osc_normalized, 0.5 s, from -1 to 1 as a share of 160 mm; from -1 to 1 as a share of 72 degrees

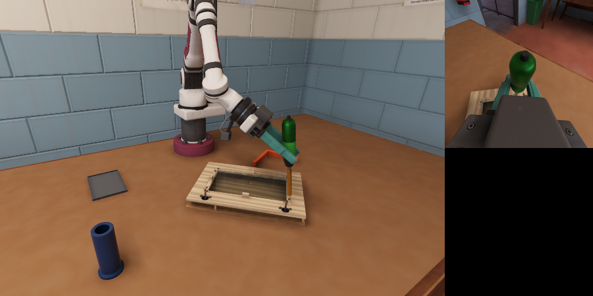R 507 25 177, 64 50 -58, 58 -81 -7, 31. Camera 873 -397 426, -78 48 -40, 52 86 2

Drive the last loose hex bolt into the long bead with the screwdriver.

[-0.035, 0.015, -0.029, -0.046, -0.028, 0.005, 1.00]
